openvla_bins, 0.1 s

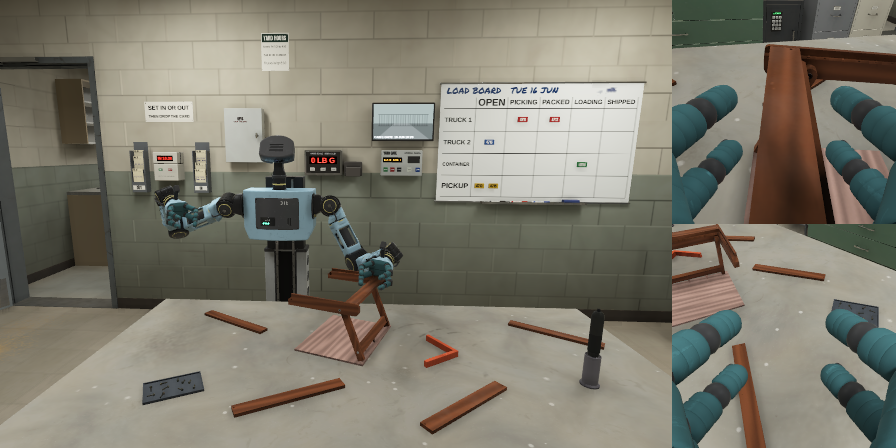R -552 -12 1472, 62 46 -63, -75 12 -65, 46, tips 19 -31 131, 19 31 131, -19 31 131, -19 -31 131. L 117 185 1311, -42 33 -85, -91 -15 39, 51, tips 19 34 131, 19 -34 131, -19 -34 131, -19 35 131. Base. Camera 625, 0 -98 -18

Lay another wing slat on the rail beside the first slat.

132 136 128 128 126 127 104 128 128 128 128 128 128 128 128 128 128 128 128 128 124 127 128 128 128 115 128 128 128 128 129 128 128 128 128 128 128 128 128 128 128
